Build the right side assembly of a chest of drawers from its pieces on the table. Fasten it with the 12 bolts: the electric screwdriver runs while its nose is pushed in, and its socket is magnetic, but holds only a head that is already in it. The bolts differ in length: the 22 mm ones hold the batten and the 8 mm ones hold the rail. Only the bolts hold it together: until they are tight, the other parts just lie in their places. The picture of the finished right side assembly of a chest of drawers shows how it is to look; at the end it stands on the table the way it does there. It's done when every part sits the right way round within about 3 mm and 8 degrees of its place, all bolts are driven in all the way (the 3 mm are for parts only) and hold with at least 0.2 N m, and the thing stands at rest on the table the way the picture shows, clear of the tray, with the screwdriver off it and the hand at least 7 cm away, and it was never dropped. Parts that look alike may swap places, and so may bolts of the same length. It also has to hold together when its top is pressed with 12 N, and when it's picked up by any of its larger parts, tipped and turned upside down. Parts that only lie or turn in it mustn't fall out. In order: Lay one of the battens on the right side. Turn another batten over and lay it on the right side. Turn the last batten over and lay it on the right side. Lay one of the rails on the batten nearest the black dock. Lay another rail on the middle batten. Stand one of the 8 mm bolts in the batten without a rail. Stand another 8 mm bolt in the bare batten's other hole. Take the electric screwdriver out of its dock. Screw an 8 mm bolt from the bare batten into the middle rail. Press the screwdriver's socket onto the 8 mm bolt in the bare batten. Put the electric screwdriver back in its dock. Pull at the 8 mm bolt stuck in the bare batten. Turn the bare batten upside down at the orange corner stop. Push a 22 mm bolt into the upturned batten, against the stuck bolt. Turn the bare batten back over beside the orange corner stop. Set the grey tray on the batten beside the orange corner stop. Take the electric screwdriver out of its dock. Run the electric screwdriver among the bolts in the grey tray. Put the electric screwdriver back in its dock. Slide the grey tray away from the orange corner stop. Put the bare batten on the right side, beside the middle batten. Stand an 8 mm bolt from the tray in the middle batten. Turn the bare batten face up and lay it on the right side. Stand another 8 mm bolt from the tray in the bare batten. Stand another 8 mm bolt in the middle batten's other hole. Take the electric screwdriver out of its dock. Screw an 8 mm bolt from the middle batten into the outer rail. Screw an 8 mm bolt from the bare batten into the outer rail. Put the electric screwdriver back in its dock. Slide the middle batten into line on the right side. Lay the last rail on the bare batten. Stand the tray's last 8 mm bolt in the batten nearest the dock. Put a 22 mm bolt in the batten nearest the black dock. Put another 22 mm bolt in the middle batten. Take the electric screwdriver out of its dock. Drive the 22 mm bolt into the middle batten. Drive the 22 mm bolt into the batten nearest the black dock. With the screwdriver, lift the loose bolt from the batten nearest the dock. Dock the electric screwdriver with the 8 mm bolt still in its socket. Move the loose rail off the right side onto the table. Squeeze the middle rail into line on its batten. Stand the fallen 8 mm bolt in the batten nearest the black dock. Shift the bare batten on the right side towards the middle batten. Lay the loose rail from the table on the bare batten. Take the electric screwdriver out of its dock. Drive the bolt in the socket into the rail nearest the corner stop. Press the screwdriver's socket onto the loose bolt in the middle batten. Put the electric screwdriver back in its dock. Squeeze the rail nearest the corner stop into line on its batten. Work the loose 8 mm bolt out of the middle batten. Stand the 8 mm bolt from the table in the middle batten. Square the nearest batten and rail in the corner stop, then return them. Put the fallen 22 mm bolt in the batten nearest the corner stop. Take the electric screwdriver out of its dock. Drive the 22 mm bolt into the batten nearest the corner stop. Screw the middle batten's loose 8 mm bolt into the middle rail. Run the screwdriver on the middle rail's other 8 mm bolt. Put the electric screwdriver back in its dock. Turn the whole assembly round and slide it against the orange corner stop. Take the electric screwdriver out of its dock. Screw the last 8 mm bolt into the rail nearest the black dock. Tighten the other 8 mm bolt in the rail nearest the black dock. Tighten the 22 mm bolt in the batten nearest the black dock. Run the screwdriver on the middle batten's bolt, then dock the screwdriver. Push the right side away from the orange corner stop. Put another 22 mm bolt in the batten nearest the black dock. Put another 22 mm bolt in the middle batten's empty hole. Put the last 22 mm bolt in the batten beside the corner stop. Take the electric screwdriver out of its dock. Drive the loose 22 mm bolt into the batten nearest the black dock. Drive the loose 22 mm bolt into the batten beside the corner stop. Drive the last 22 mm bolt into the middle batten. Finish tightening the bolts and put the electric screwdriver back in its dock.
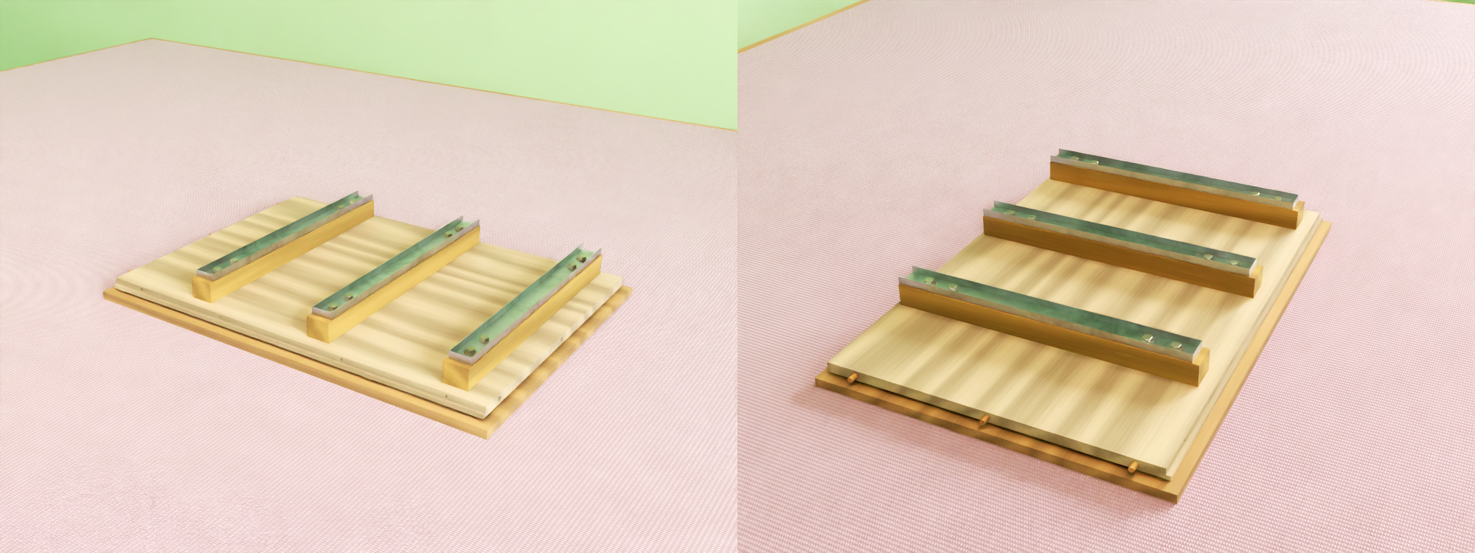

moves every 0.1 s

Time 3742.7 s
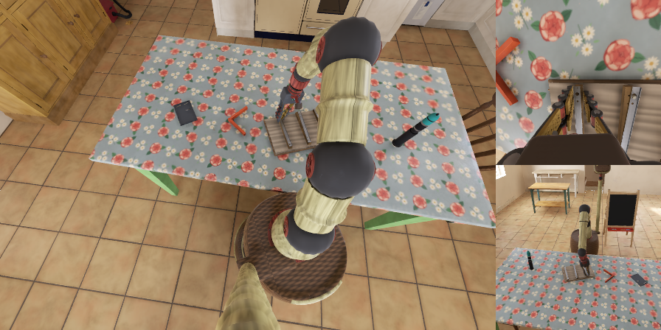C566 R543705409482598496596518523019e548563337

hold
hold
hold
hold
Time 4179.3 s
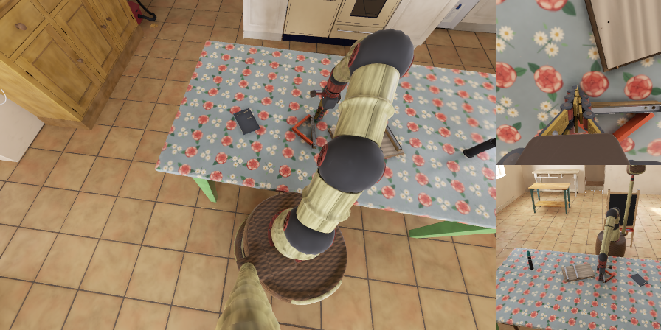C566 R595710412501600501494501400000e568569339

hold
hold
hold
hold
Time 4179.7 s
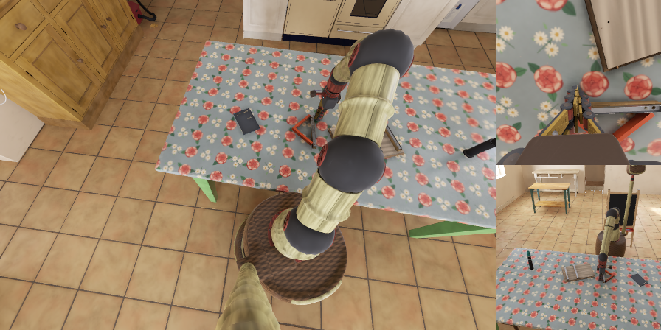C566 R595710412501600501494501400000e568569339

hold
hold
hold
hold
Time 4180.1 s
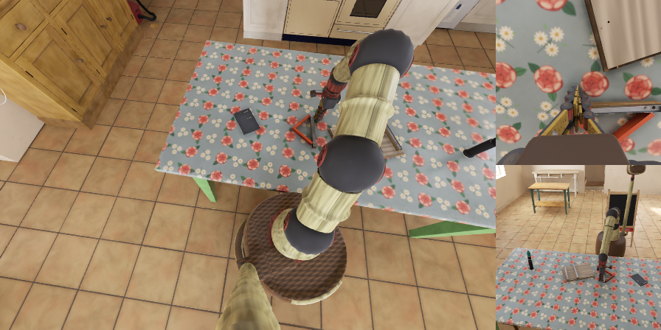C566 R595710412501600501494501400000e568569339

hold
hold
hold
hold
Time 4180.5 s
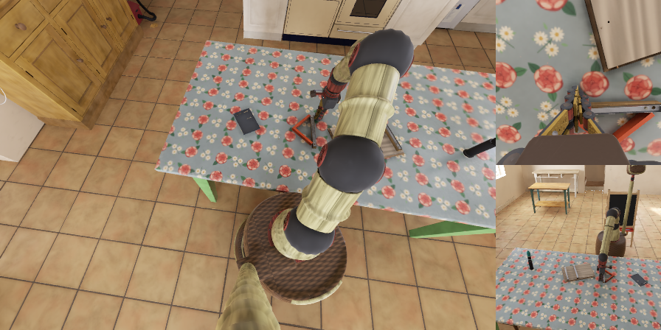C566 R595710412501600501494501400000e568569339

hold
hold
hold
hold
